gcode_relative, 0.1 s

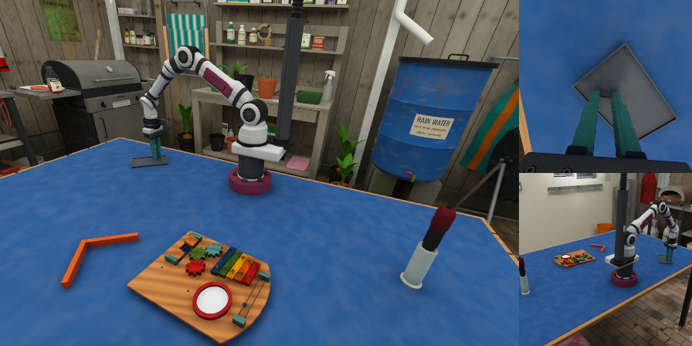R -17 -472 21, -1 0 -100, 100 -2 -1, 17. Camera 786 292 485, -85 -28 -46, -34 94 7

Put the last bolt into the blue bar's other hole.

G91 G1 X0.0 Y0.0 Z-1.1 A0.0 B0.0 C0.0 S0.0
